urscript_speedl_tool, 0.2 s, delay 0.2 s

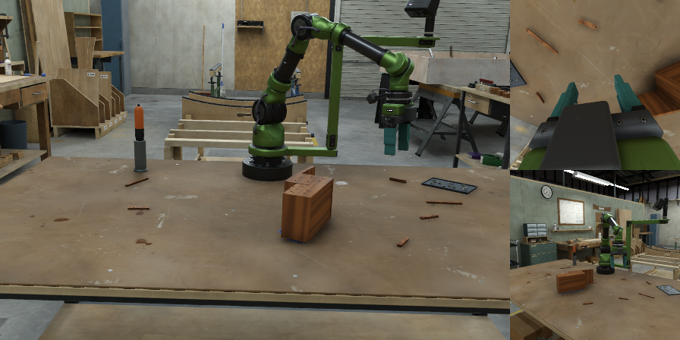R 394 301 1371, 5 100 -5, -65 0 -76, 70. Camera 473, 1 26 97, 100 -3 0

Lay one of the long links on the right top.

speedl(in_tool([0.113, -0.129, 0.141, 0.07, 0.06, -0.74]), a=5)
rq_move(65)
